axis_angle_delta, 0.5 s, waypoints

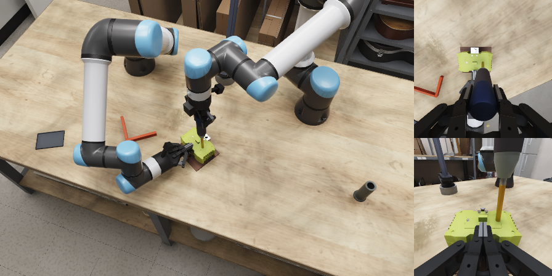R 454 -12 84, -84 49 -21, 50 86 0, 0. L 426 39 269, 0 1 -100, 50 87 1, 35. Camera 1011 281 1221, -47 -18 -86, -34 94 -1

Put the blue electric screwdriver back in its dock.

right position: 0.0 0.0 -0.4; rotation: -0.42 -0.91 0.01 0.7; gripper: 1.5
left position: -0.1 0.8 3.9; rotation: -0.89 -0.43 -0.15 0.2; gripper: 2.5
